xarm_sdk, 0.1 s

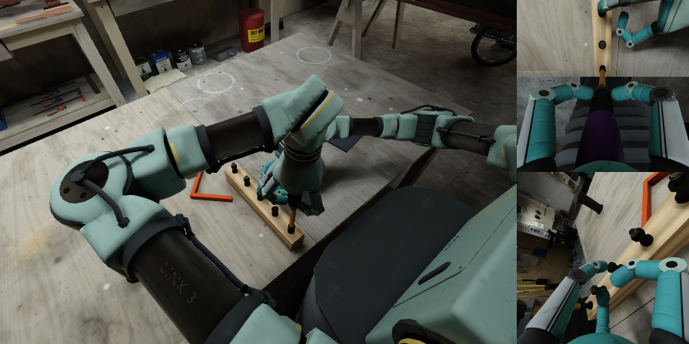R 465 23 102, -1 93 -37, 0 -37 -93, 10, tips 0 0 147, 17 10 109, -16 10 108. L 340 28 202, 1 0 -100, 50 -87 0, 28, tips 0 22 132, 20 -12 134, -18 -12 133. Base. Camera 151 245 661, 51 -35 -78, -61 -79 -5
right.set_servo_cartesian([465.4, 23.0, 102.1, -112.0, 0.1, 0.6])
right.set_gripper_position(57)
right.move_thumb(0.0, -0.1, 146.8)
right.move_index(16.7, 9.7, 108.6)
right.move_middle(-16.2, 9.7, 108.0)
left.set_servo_cartesian([339.9, 28.2, 202.1, 179.8, -0.6, 29.9])
left.set_gripper_position(166)
left.move_thumb(0.0, 21.5, 132.1)
left.move_index(19.7, -11.9, 133.7)
left.move_middle(-17.5, -11.7, 133.2)
base.move(0.0, 0.0, 0.0)

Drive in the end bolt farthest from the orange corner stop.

right.set_servo_cartesian([465.5, 23.0, 102.0, -112.0, 0.1, 0.6])
right.set_gripper_position(58)
right.move_thumb(0.0, 0.7, 147.0)
right.move_index(16.6, 9.4, 108.5)
right.move_middle(-16.1, 9.3, 108.3)
left.set_servo_cartesian([339.0, 28.9, 182.2, 179.9, -0.5, 29.8])
left.set_gripper_position(164)
left.move_thumb(0.0, 20.5, 132.1)
left.move_index(19.2, -11.8, 133.5)
left.move_middle(-17.0, -11.7, 133.0)
